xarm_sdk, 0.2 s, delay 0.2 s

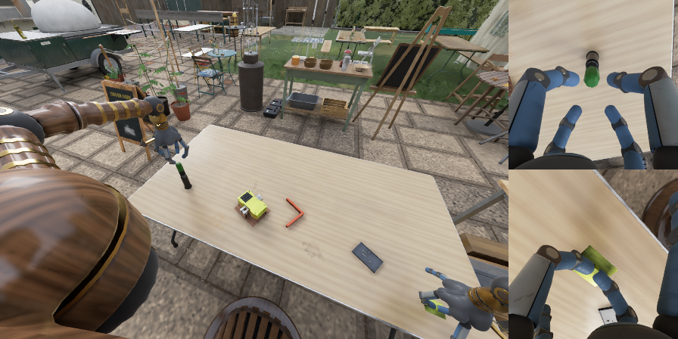R 440 -566 817, 0 0 -100, 5 100 0, 4, tips 0 -12 163, 133 0 167, 0 12 163, -134 0 167. L 594 700 1020, 0 0 -100, -46 89 0, 65, tips 0 42 179, 43 0 179, 0 -42 179, -43 0 179. Base. Head 23 46. Camera 109 31 1641, 64 27 -72, 38 -92 0
right.set_servo_cartesian([440.1, -565.6, 816.8, -179.9, 0.1, 177.0])
right.set_gripper_position(18)
right.move_thumb(0.0, -11.6, 163.2)
right.move_index(133.5, -0.2, 167.1)
right.move_middle(0.3, 12.1, 163.3)
right.move_ring(-134.3, 0.0, 166.5)
left.set_servo_cartesian([593.6, 700.3, 1020.5, -179.9, -0.2, -152.4])
left.set_gripper_position(283)
left.move_thumb(0.0, 42.4, 178.9)
left.move_index(42.6, 0.0, 179.1)
left.move_middle(-0.1, -42.3, 178.9)
left.move_ring(-42.7, 0.0, 179.0)
base.move(0.0, 0.0, 0.0)
head.move(22.6, 45.8)

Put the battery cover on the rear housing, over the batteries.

right.set_servo_cartesian([453.4, -506.1, 882.0, -180.0, 0.2, 178.3])
right.set_gripper_position(0)
right.move_thumb(0.0, -9.3, 161.8)
right.move_index(133.6, -0.2, 167.0)
right.move_middle(0.3, 8.9, 161.0)
right.move_ring(-134.4, 0.0, 166.4)
left.set_servo_cartesian([593.7, 700.9, 1020.0, -179.9, -0.3, -152.4])
left.move_thumb(0.0, 42.6, 178.9)
left.move_index(42.7, 0.0, 179.5)
left.move_middle(-0.1, -42.6, 179.3)
left.move_ring(-42.3, 0.0, 179.4)
head.move(22.5, 45.8)
